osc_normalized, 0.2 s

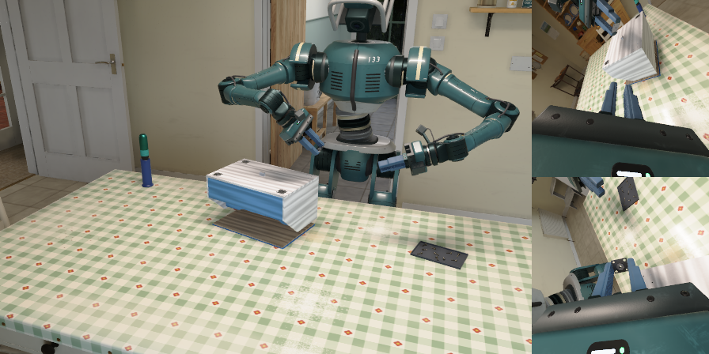R 451 -53 293, -25 66 -71, 81 -26 -52, 26. L 473 156 262, 15 -93 -32, -63 16 -76, 13. Base. Camera 1869 270 757, -88 -31 -36, -33 94 0

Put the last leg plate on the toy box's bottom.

[-0.029, -0.054, -0.086, -0.304, -0.168, 0.071, 0.56, 0.059, 0.219, -0.164, 0.378, -0.078, -0.067, 0.81, 0.000, 0.000, 0.000]
